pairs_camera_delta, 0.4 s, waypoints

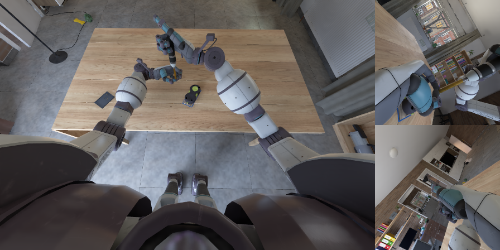R -140 -301 491, -93 33 -19, -37 -86 34, 0, tips 85 117 98, 32 50 83, 7 47 76. L -52 -252 705, 62 69 -37, -78 57 -26, 0, tips 24 -49 133, 28 -64 135, 9 -55 83. Base. Camera 1504, 0 -36 -93

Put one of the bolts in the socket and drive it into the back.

R: position x=+1 y=+1 z=+1 rotation rx=+0.2 ry=+0.1 rz=-0.1 thumb thumb_x=-1 thumb_y=+1 thumb_z=+0 index index_x=+0 index_y=+2 index_z=-3 middle middle_x=+0 middle_y=+2 middle_z=-4 | L: position x=-2 y=+1 z=-2 rotation rx=-3.3 ry=-3.7 rz=+1.5 thumb thumb_x=+0 thumb_y=-3 thumb_z=-1 index index_x=+0 index_y=+3 index_z=-2 middle middle_x=+0 middle_y=+0 middle_z=+1 | base forward=+1 left=+0 turn_left=+0.0
